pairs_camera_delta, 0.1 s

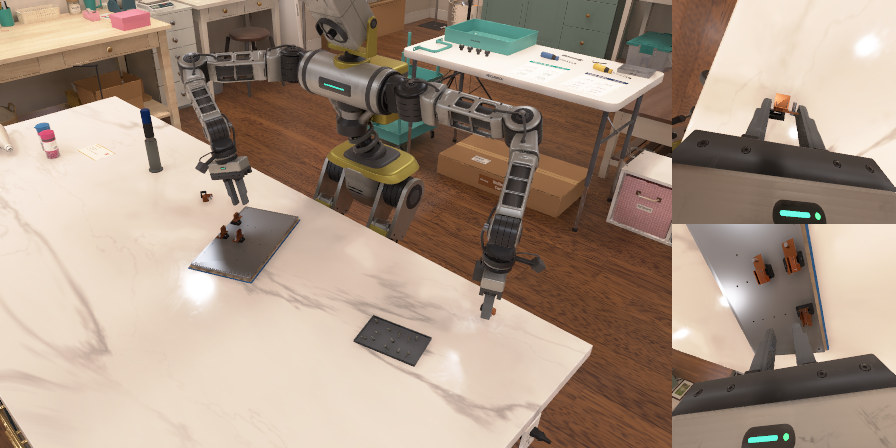R -271 -67 1631, 24 90 37, -87 2 50, 24. L 344 190 1311, -3 84 55, -35 51 -79, 35. Base. Camera 1683, 0 -84 -54

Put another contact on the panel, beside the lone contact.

R: position x=+15 y=-16 z=-20 rotation rx=-10.0 ry=+14.2 rz=-9.9 | L: position x=-46 y=-22 z=+22 rotation rx=+1.0 ry=+11.5 rz=+13.4 grip=-6 | base forward=+0 left=+0 turn_left=+0.0
